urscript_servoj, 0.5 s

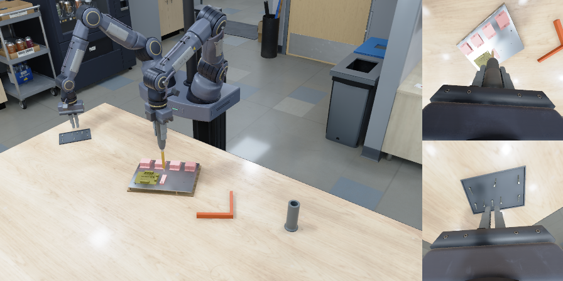R joints 2 48 -21 95 -6 34 121, 485 -316 50, 0 0 -100, 76 -65 0, 8. L joints 8 30 5 87 -24 63 -4, 511 287 228, 1 -1 -100, 18 98 -1, 31. Torso joints 534. Base. Camera 1390 1195 1007, -67 -51 -54, -60 80 -2
servoj([0.0294, 0.8433, -0.3701, 1.6518, -0.1133, 0.5861, 2.1047]) # right
rq_move(236) # right
servoj([0.1455, 0.5286, 0.0834, 1.5166, -0.4250, 1.0965, -0.0678]) # left
rq_move(183) # left
set_torso([0.534])
set_base([0.000, 0.000, 0.0000])

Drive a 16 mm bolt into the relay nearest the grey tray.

servoj([0.0483, 0.8865, -0.3700, 1.6392, -0.0987, 0.5543, 2.1125]) # right
rq_move(234) # right
servoj([0.1553, 0.5579, 0.0768, 1.5187, -0.4306, 1.0620, -0.0692]) # left
rq_move(255) # left
